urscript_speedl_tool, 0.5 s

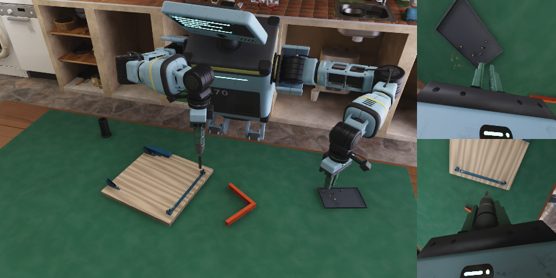R -41 634 849, -4 100 0, 2 0 100, 35. L 410 813 809, -2 100 1, -80 -1 -61, 12. Base. Camera 889, -1 60 80, 100 1 0

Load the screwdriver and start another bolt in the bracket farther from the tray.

speedl(in_tool([0.000, 0.000, 0.000, 0.00, 0.00, 0.00]), a=5) # right
rq_move(197) # right
speedl(in_tool([0.031, -0.019, 0.056, -0.01, 0.03, -0.18]), a=5) # left
rq_move(227) # left
set_base([0.000, 0.000, 0.000])
